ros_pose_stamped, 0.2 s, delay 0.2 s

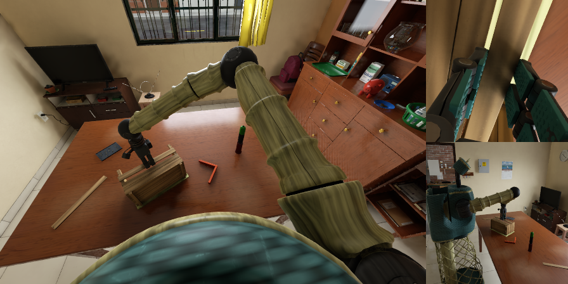R 630 243 187, 0 0 -100, 88 47 -1, 31. Base. Head -10 48. Camera 128 -14 834, 66 -12 -74, -18 -98 0
pose: {position: {x: 0.6298, y: 0.2434, z: 0.1866}, orientation: {x: -0.517, y: -0.856, z: 0.002, w: 0.002}}
gripper: {position: 0.0313}
base: {forward: 0.0000, left: 0.0000, turn_left: 0.000}
head: {pan: -0.177, tilt: 0.833}

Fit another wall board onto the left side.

pose: {position: {x: 0.6298, y: 0.2444, z: 0.1812}, orientation: {x: -0.516, y: -0.856, z: 0.001, w: 0.001}}
gripper: {position: 0.0277}
base: {forward: 0.0001, left: 0.0000, turn_left: 0.000}
